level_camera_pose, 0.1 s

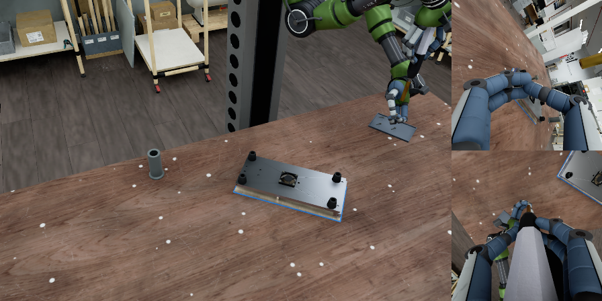R 525 530 957, 1 100 -1, -98 1 -22, 19, tips 0 -17 145, 12 20 146, -12 18 146. L 517 740 952, -38 21 -90, -56 -83 4, 0, tips 0 4 128, 12 -3 130, -12 -4 131. Base. Camera 1683, 1 68 73, 100 -2 0
R631633489501600499402501478019t500500500i500500500m500500500 L629685488462521410444417504000t500500500i500500500m500500500 B500500500

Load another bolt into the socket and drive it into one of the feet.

R631636489502600499408502460004t500527486i500474488m500478491 Lt500499500i500501499m500502499
